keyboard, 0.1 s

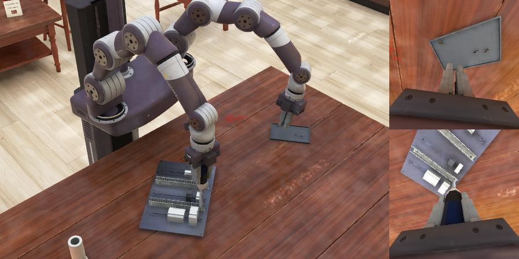R 28 1047 1049, 0 100 0, 79 0 62, 33. L 342 1161 1437, -16 98 -7, 77 9 -63, 10. Base. Camera 1218, 0 64 77, 100 -1 0

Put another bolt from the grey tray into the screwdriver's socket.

R> x32 L> d3 f1 k1 e4 l1
